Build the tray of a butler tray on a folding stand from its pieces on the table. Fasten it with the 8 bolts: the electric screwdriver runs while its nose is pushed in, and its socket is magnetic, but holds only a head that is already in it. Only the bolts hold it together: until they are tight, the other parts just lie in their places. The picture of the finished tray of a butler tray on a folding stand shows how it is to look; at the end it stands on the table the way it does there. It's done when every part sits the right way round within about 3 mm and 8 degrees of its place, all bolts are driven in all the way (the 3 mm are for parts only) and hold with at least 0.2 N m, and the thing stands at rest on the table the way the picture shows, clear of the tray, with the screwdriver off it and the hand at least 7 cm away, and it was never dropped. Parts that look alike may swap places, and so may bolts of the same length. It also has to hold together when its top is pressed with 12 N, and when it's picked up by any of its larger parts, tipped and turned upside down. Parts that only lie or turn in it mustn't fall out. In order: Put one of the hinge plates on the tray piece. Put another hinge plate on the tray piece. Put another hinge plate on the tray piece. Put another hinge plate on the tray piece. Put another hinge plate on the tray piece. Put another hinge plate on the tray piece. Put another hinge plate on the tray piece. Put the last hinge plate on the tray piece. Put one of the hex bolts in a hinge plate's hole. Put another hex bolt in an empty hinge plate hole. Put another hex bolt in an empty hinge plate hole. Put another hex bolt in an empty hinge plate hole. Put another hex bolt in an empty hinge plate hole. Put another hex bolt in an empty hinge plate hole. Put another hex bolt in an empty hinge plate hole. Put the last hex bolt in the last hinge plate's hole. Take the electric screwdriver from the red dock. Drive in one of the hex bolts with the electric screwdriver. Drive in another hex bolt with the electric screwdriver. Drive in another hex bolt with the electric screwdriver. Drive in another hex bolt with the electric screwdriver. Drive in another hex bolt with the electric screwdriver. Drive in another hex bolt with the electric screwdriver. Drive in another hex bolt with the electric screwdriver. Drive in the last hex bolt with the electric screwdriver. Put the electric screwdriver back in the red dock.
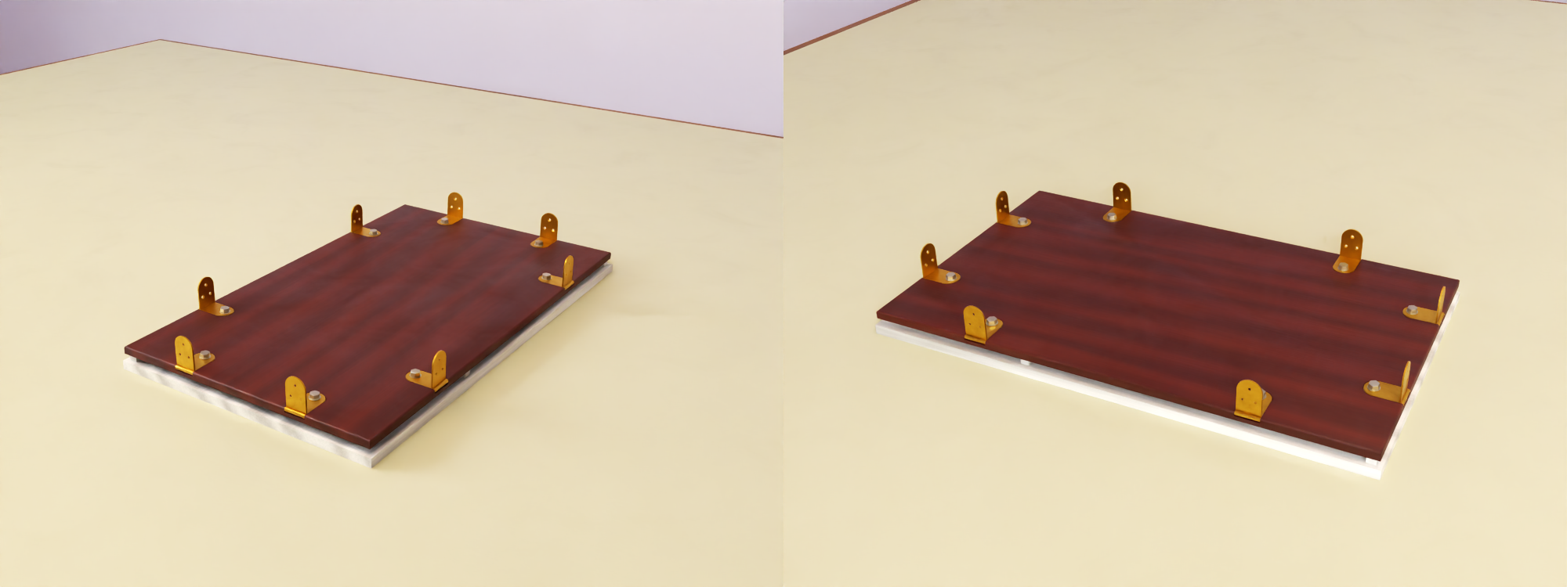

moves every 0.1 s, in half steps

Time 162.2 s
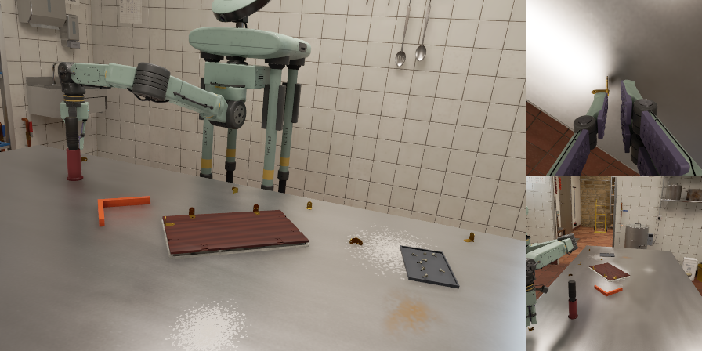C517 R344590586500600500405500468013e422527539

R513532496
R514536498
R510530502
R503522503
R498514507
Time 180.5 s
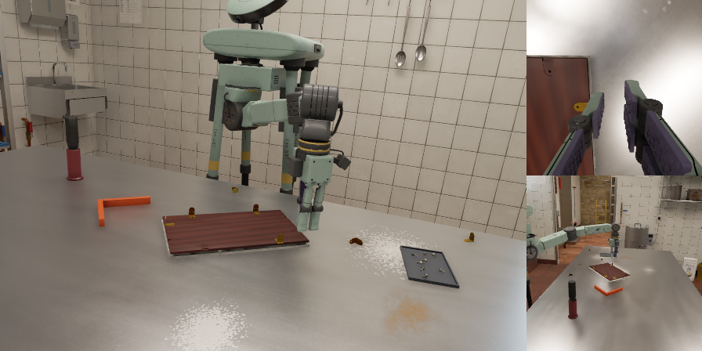C517 R532584439500600500532500405020e535536528

B501541501
B501542500
B501543500
R500500500 B501543500
B501543500
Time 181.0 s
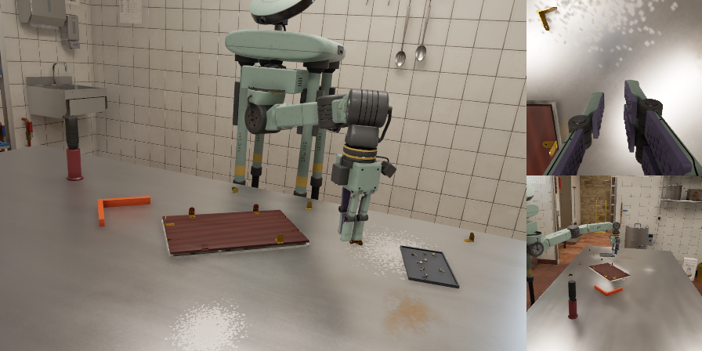C517 R553584430500600500532500405020e556536520

B501542500
B501541501
B501538500
B501534500
B501531500
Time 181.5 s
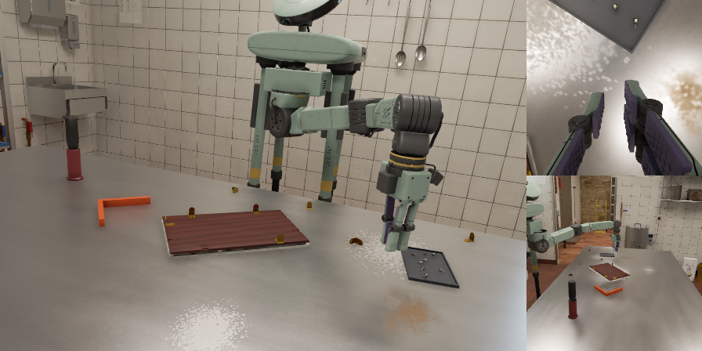C517 R573584422500600500532500405020e576536512

B501527500
B501522500
B500517500
B500512500
B500507500
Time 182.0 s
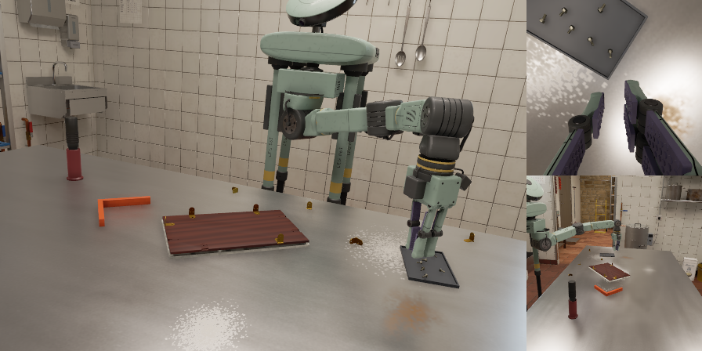C517 R583584418500600500532500405020e586536508

hold
hold
hold
hold
hold
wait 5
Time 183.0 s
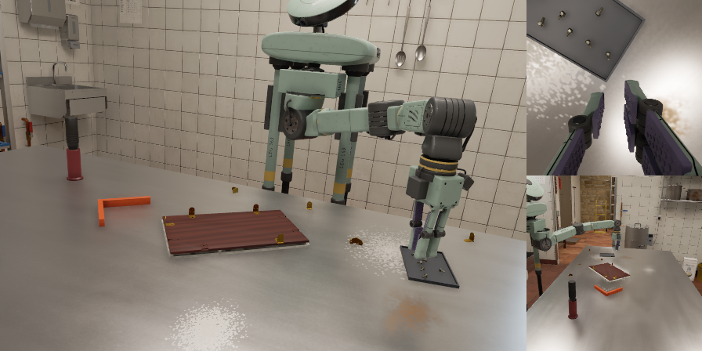C517 R584584418500600500532500405020e587536508

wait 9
E504500
E523500
E549500
E570500
E572500
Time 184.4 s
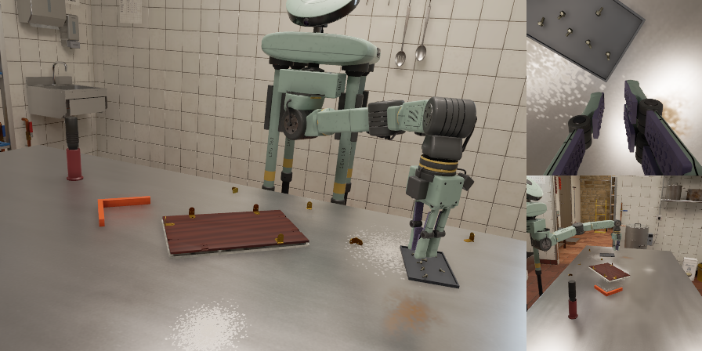C517 R584584418500600500532500405020e587536508

E552500
hold
hold
hold
hold
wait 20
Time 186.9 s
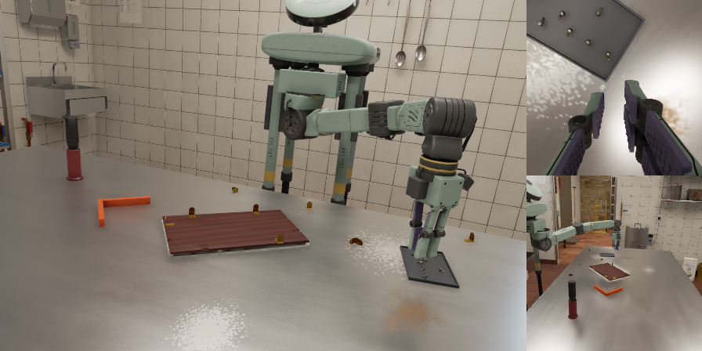C517 R584584418500600500532500405020e587536508

R504500505500504500500
R515498515500514500500
R527496527500524500500
R537496538500530500500
R541498543500536500500
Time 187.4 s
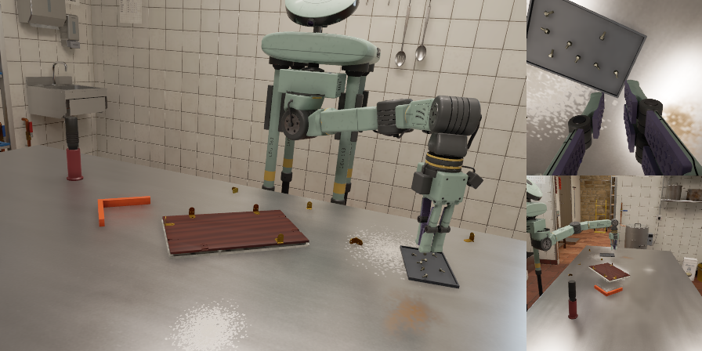C517 R590584425500600500514500401020e594535513

R541498543500536500500
R541498543501536502500
R539498544501538502500
R537498543502538499504
R539498544502538499500
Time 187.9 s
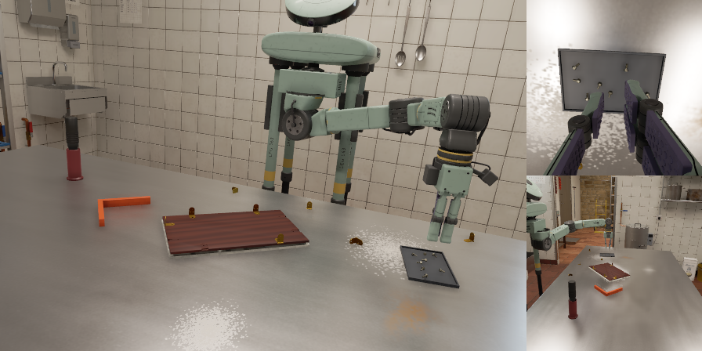C517 R600583436500600500480500402024e606535525

R539498544500536500500
R543500547501536502497
R542500545501536502500
R544500544502536499500
R546498543502538499500
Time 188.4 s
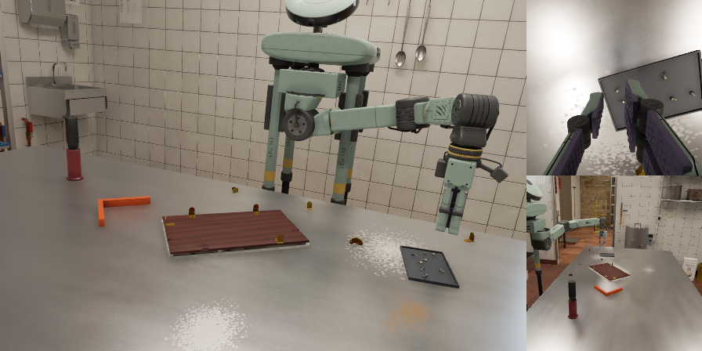C517 R612583448500600500448500415021e615535537

R543494542500536500500
R543498542500536500500
R543502542500536500500
R542506540501536502504
R542506540502538499500
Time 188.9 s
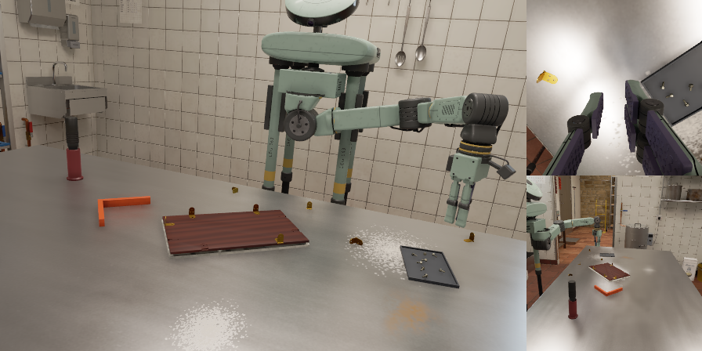C517 R623583459500600500423499436021e621536548

R540508541502538499500
R538512542500538500500
R538516540500536500505
R538520540500536500500
R531520534500532500497
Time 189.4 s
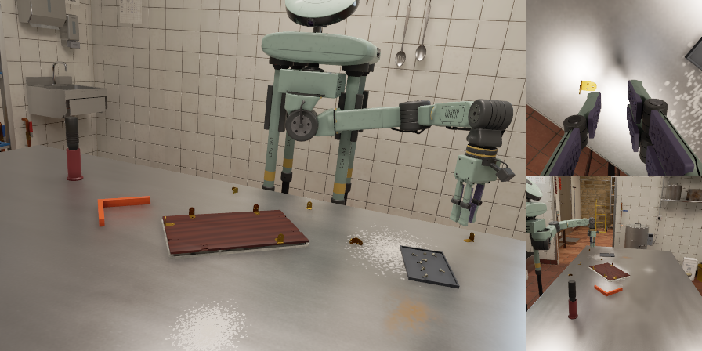C517 R633587470500600499406500466026e626538558

R526516528500526500500
R516510517502518499500
R506506508
hold
hold
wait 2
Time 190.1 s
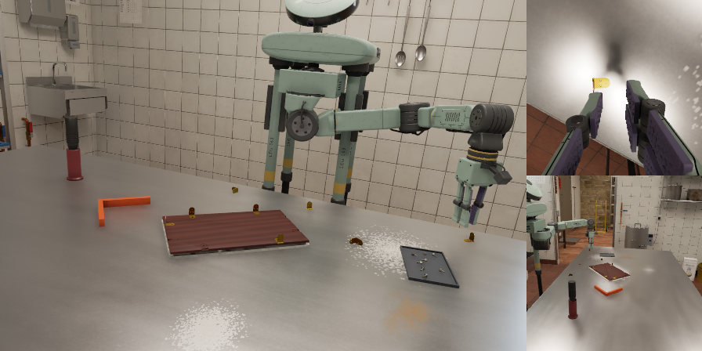C517 R636589473500600500403500476023e627540562

hold
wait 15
R499516498
R498532496500502500500
R500538496
R503532497
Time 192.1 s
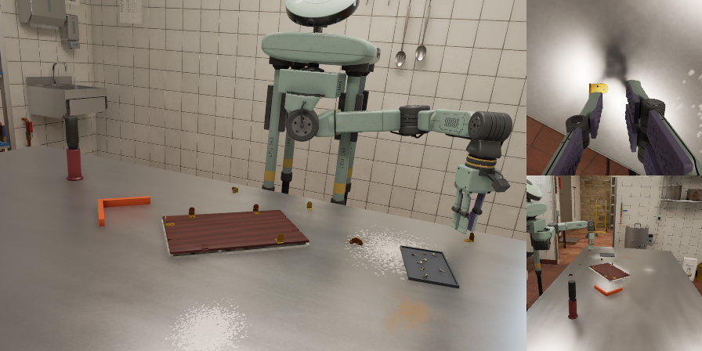C517 R636594472500600500403500477023e627543562

R507520501
R512510503
R515504504
R514504502
R512506503
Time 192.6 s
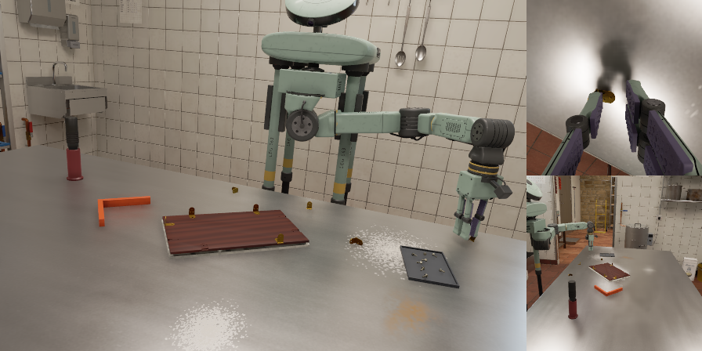C517 R638597473500600500403500477023e627544562

R512506503500500500497
R513506505
R515504504500500500495
R514504502
R514502502
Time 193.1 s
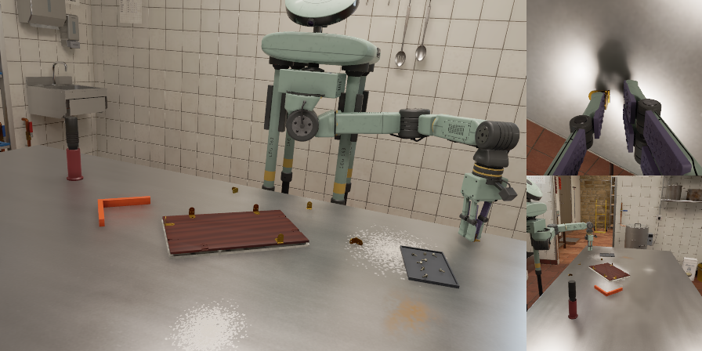C517 R642599474500600500403500477018e628545563

hold
hold
R500500500
R500500500500500500482
hold
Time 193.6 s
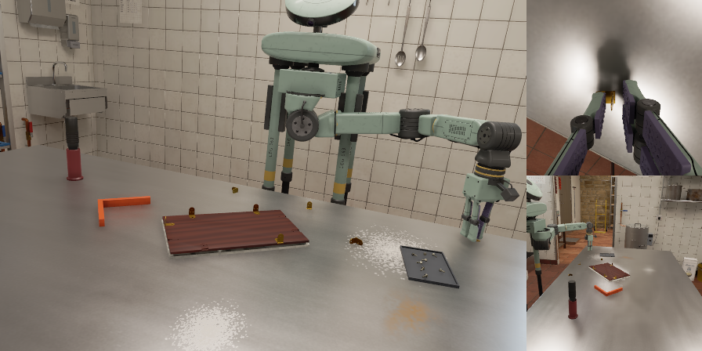C517 R643599474500600500403500477013e628545563

hold
hold
hold
hold
hold
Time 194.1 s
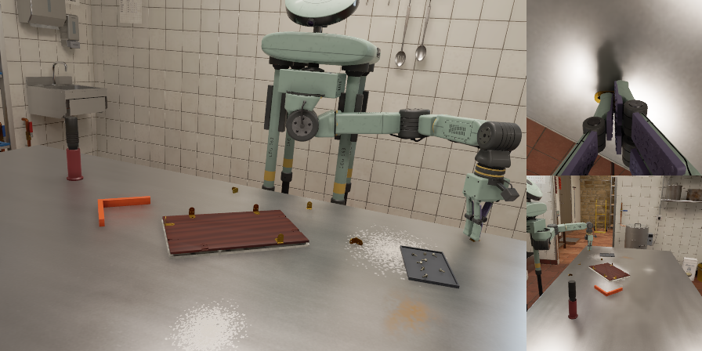C517 R643599474500600500403500477000e628545563

hold
hold
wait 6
R500484500
R497462499
R485444496498494501500
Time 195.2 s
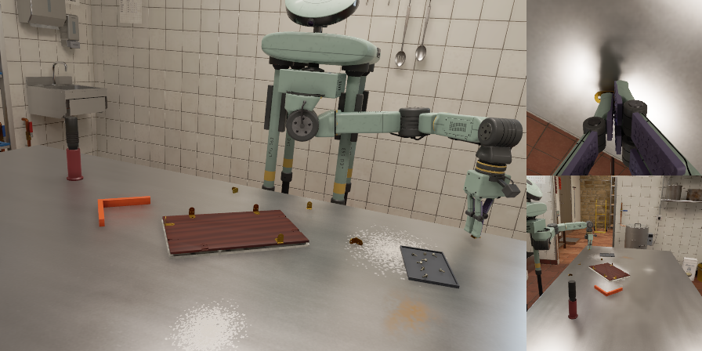C517 R643595474500600500403500477000e627543563

R467440491499486503500
R444444483501480502500
R420450477502474504500
R404462473500470504500e489484476
R399478471500470504500
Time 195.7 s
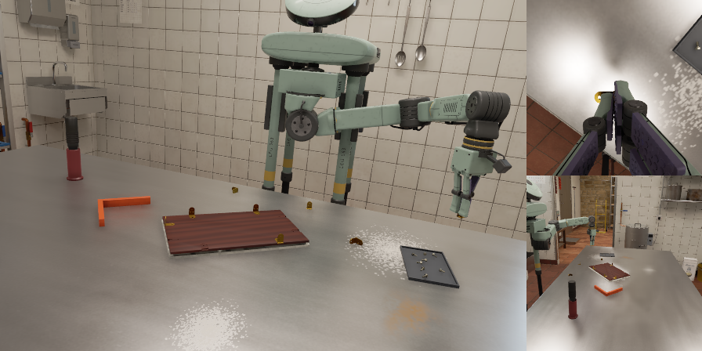C517 R626581469498600499409498458000e625536559

R401488474500470504500
R396492474500470504500
R396498474500472504500
R396504468500472504500
R393506467500470504500
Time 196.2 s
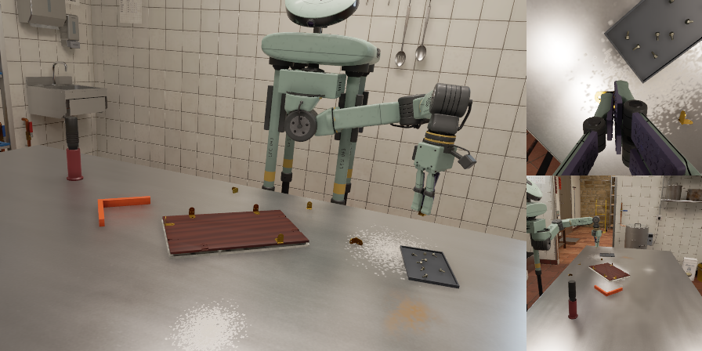C517 R599580462495600498424495436000e621533550

R395504470502470504500
R392502474500470504500
R393502476500470504500
R397502476500472504500
R403502473502472504500
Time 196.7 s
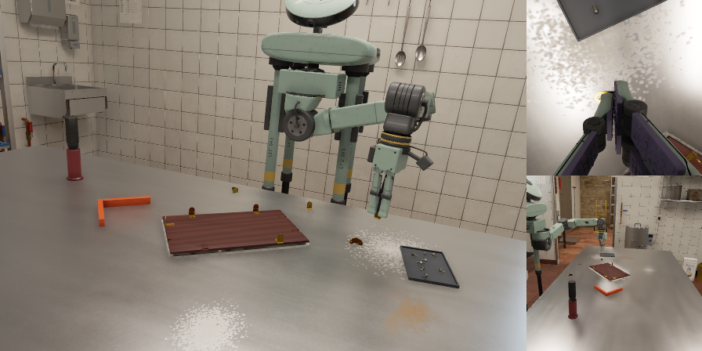C517 R571581455493600497444494418000e614530537

R402500472502472505500e465498446
R403498473500472504500
R401498474500470504500
R396500474502470504500
R395500470502470505500
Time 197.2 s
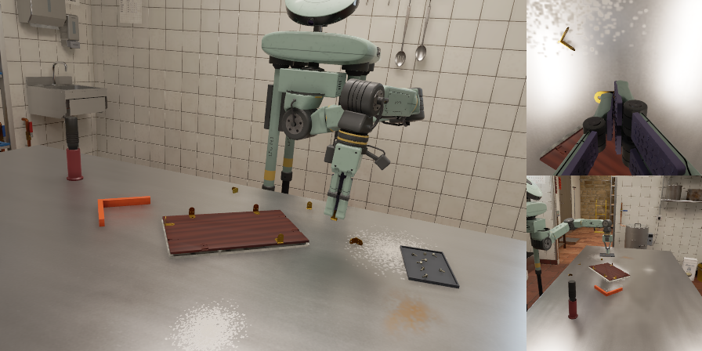C517 R545581448490599497468494406000e603528523

R396500468500472504500
R397500470500472504500
R397502470502470504500
R397502471502470505500
R398502473502472505500
